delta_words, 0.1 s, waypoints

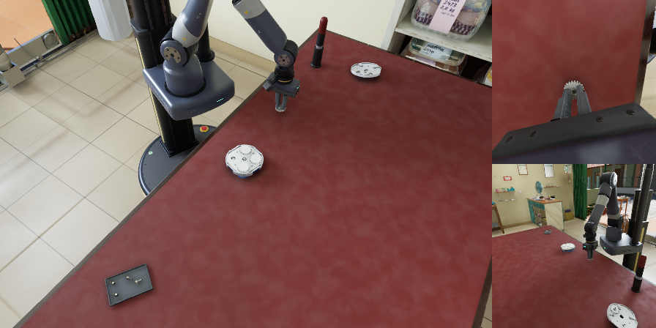R 132 919 1013, 0 100 0, -89 0 45, 13. Base. Camera 966, 0 78 62, 100 0 0

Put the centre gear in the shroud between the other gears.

R left 17 up 25 near 32 tipaway 1 close 13
